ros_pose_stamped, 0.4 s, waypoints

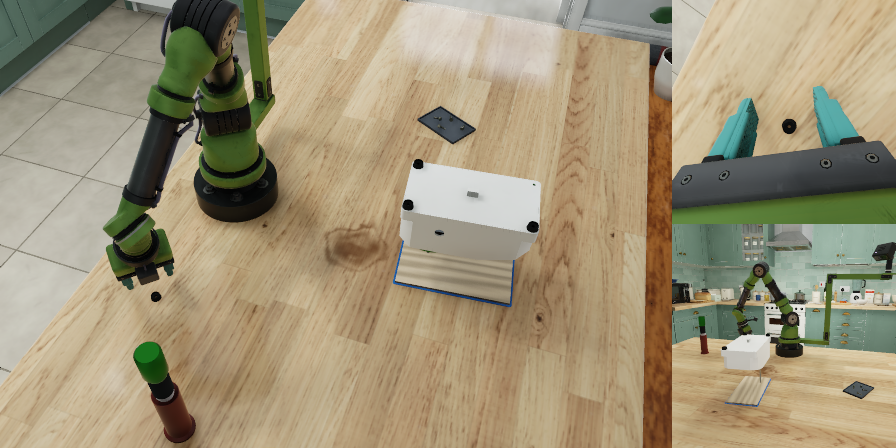R -41 -271 37, -25 25 -94, 71 71 0, 60. Camera 497 -789 904, -22 63 -74, 94 34 0
pose: {position: {x: -0.0414, y: -0.2712, z: 0.0373}, orientation: {x: -0.376, y: -0.909, z: -0.068, w: 0.164}}
gripper: {position: 0.0599}

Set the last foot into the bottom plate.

pose: {position: {x: -0.0283, y: -0.2849, z: 0.0281}, orientation: {x: -0.376, y: -0.909, z: -0.068, w: 0.165}}
gripper: {position: 0.0299}
